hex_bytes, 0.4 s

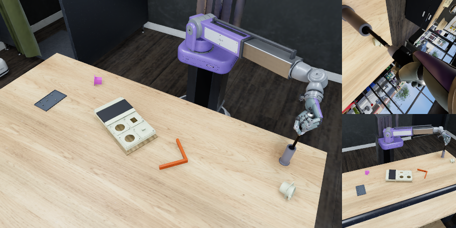R 481 768 688, -85 28 -46, 53 34 -78, 0, tips 36 66 101, 19 32 74, 5 29 74, -8 26 70, -18 29 64. Base. Camera 1021, 1 71 71, 100 -1 0

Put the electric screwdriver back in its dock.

9F78AA8C6800800800FFF800800800800800800800800800800800800800800800800800800
